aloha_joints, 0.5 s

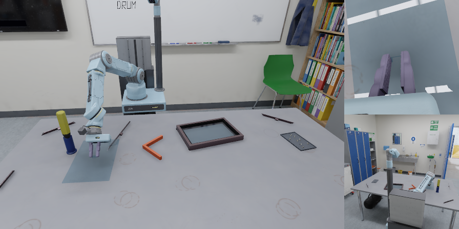R joints 28 58 23 76 -69 5 -137, 802 -175 820, 74 -3 -68, -4 -100 0, 17. Torso joints 430. Base. Camera 1561 88 1414, -87 11 -48, 12 99 0
[0.488, 1.007, 0.399, 1.335, -1.199, 0.089, -2.393, 0.24, 0.430, 0.000, 0.000, 0.000]

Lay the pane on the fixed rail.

[0.477, 0.764, 0.237, 1.791, -1.096, -0.330, -2.405, 0.00, 0.429, 0.000, 0.000, 0.000]
